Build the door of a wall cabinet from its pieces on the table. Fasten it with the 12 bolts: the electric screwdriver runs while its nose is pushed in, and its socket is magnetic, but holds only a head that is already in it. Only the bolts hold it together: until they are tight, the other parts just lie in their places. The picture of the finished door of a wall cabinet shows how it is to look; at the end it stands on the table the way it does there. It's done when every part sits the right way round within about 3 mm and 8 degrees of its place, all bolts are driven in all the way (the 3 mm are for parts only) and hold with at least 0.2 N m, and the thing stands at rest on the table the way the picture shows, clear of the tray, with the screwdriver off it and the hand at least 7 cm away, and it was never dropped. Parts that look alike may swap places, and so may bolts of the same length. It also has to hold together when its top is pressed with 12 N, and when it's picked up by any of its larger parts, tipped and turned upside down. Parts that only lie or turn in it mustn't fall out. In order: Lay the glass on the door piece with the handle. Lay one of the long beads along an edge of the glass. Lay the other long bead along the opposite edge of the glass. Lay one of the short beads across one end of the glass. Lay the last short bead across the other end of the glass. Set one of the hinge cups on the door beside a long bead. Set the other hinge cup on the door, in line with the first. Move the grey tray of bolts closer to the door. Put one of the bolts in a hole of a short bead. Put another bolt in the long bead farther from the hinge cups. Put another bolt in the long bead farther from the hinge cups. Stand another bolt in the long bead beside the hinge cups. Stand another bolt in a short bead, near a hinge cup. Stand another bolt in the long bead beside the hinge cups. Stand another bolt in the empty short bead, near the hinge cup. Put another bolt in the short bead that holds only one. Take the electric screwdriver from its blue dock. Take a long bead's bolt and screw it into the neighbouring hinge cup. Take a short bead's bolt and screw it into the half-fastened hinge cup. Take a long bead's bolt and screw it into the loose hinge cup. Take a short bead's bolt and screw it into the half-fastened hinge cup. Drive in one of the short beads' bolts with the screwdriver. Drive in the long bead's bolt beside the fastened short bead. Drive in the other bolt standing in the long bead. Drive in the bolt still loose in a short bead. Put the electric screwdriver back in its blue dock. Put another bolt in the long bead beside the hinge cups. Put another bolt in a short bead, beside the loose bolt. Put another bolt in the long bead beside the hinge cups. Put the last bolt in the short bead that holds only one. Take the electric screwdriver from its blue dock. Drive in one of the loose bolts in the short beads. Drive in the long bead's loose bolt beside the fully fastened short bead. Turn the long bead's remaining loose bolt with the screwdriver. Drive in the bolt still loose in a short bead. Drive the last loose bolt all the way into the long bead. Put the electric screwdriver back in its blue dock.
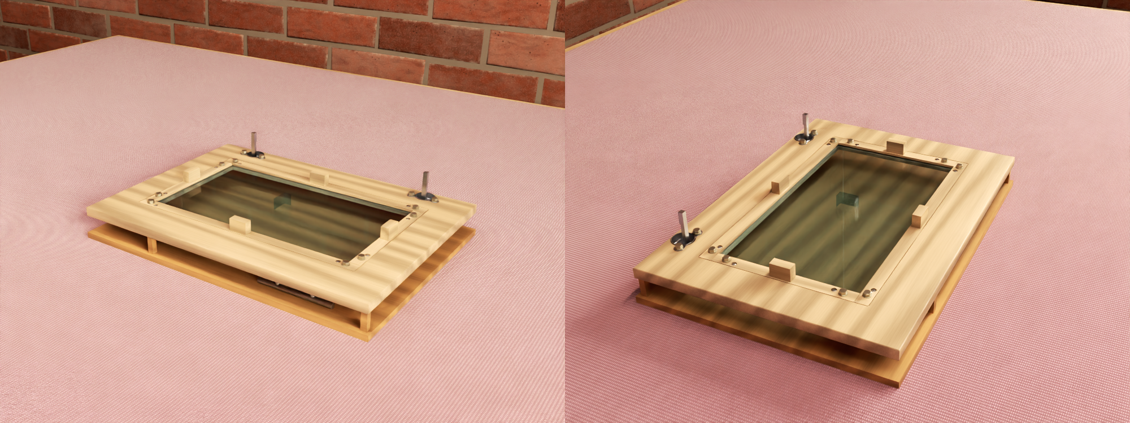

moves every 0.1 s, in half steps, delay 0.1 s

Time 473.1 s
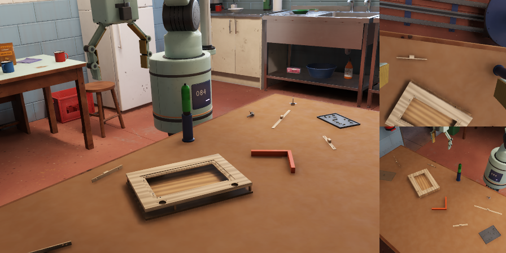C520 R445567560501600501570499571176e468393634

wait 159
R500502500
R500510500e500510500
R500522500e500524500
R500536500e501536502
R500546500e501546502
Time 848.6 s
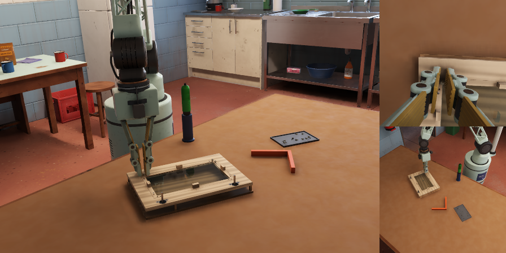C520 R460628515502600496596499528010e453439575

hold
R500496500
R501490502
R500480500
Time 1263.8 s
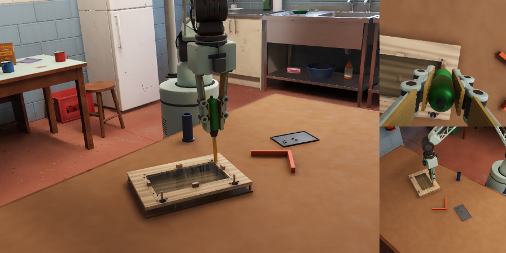C520 R514601529500600504594498535031e508447622

hold
R498508499
hold
hold
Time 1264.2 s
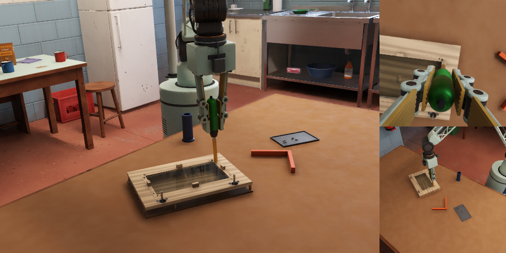C520 R514601529501600505594498535031e508447622

hold
hold
hold
hold
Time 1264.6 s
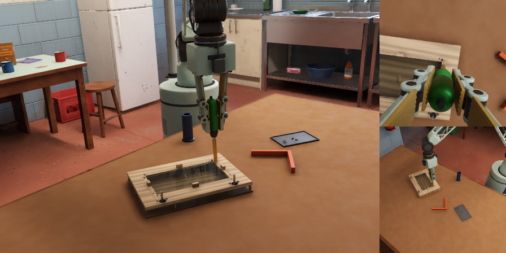C520 R514601529501600505594497535031e508447622

hold
hold
hold
hold
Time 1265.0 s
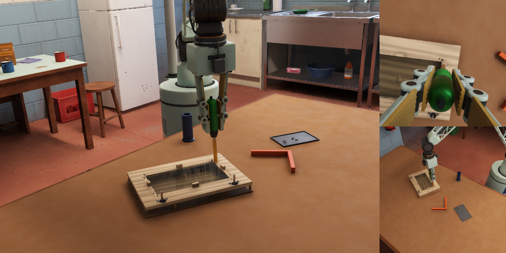C520 R514601529501600505594497535031e508447622

hold
hold
hold
hold
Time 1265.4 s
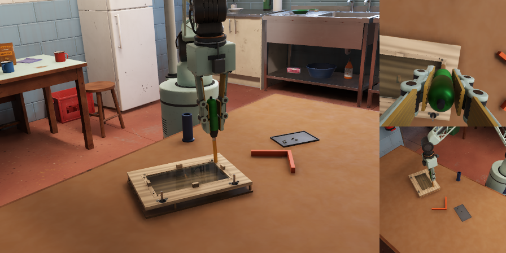C520 R514601529501600505594498535031e508447622

hold
hold
hold
hold
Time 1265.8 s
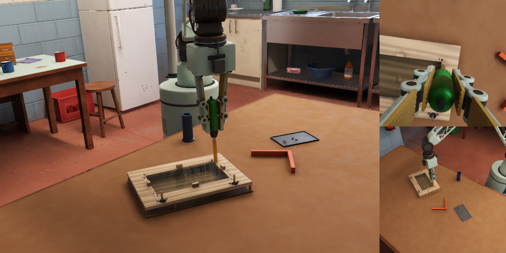C520 R514601529501600505593497536031e508447622

hold
hold
hold
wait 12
R500500500
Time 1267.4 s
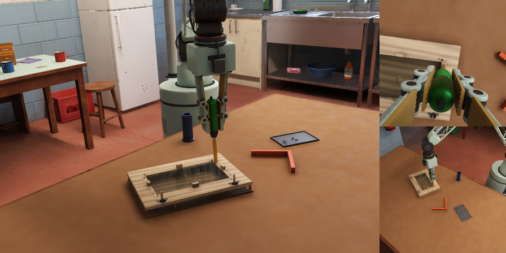C520 R514601529501600505594497535031e508447622

R498494501
R498494501
R498494501
R500494500
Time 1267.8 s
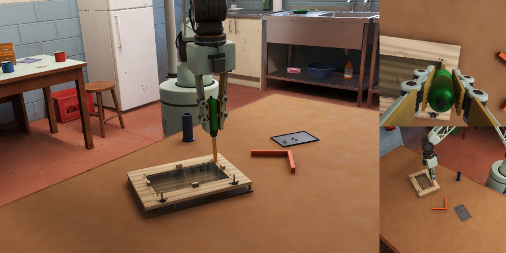C520 R514601530501600505594497535031e508447622

R502494499
hold
R501496498
R499496498
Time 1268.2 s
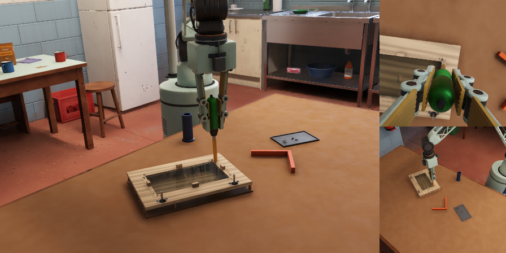C520 R514600529500600504594498535031e508447622

R498496501
hold
R501496502
hold
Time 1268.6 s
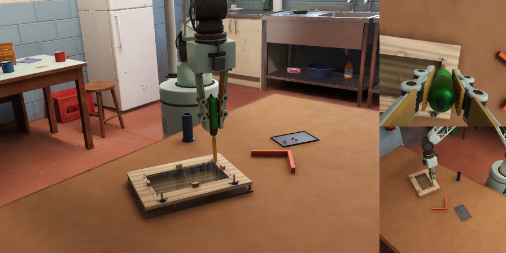C520 R514600529500600504594498535031e508446623

hold
hold
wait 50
R500494500
R502490499
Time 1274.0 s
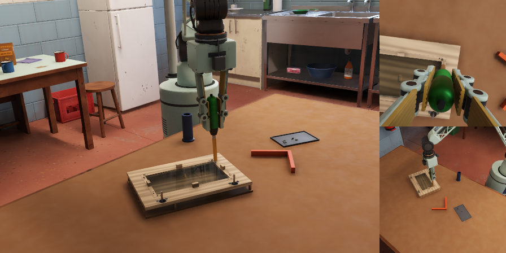C520 R514599529500600505594498535031e508446623

R508482498
R517478495
R529478492
R534482488
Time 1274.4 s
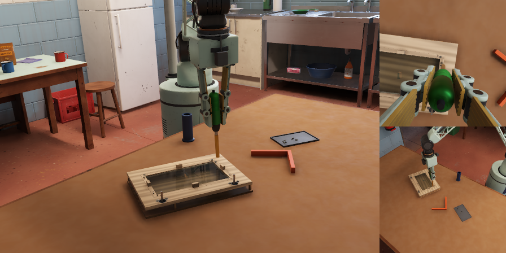C520 R516596529500600504594498535031e509445624

R528486490
R519488492
hold
hold
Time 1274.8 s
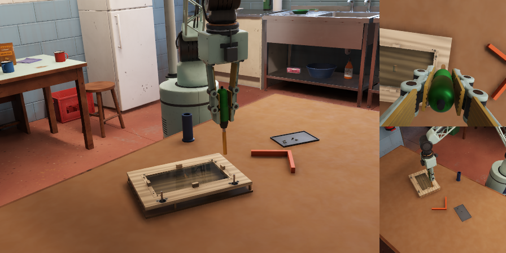C520 R522593527500600505594499535031e512446623

hold
hold
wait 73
R501494502
R499484504
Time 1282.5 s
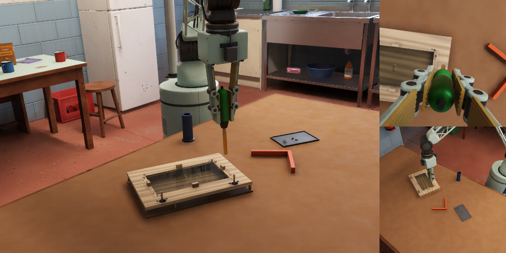C520 R522593527500600505594498535031e512446624

R492474517
R482470545
R471472571
R466474583501500502500
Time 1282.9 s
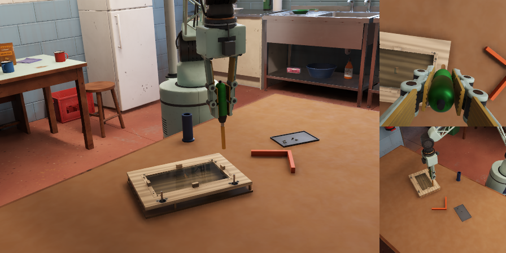C520 R519588533500600504594498535031e510439633

R465478587
R466478589
R463476588
R461476588
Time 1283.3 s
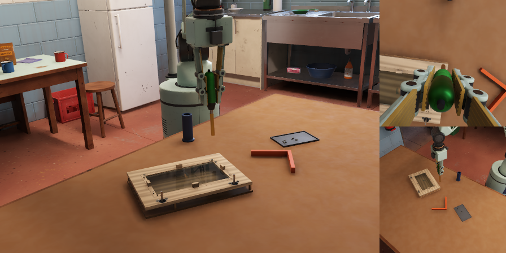C520 R512584552500600503594499535031e506429649

R462480590505500503500
R465480594
R465480596
R465478594
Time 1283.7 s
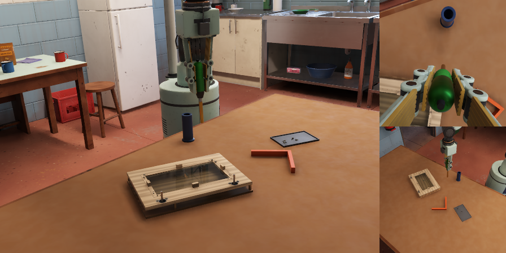C520 R505580569500600503594499535031e503423662

R466480589507500502500
R465484585507500504500
R471492571
R482500545
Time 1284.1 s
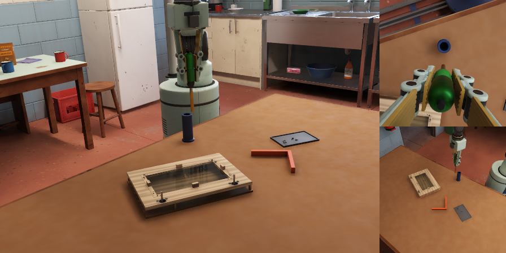C520 R497576591499600504594500535031e501417681

R491506519
hold
hold
hold
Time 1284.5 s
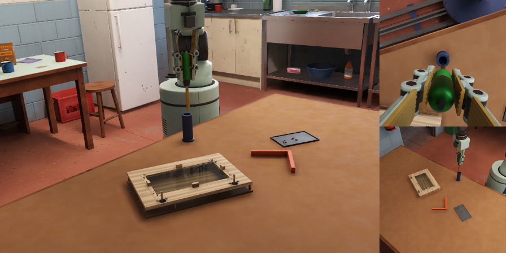C520 R495577595498600506594500535031e501417681

R498500501
hold
hold
hold
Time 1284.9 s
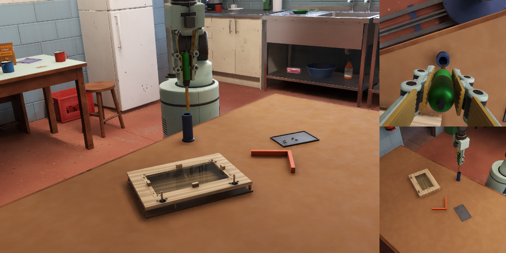C520 R495577595498600506594500535031e500417681

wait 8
R499500502
R495504506
R493512510
R493520512
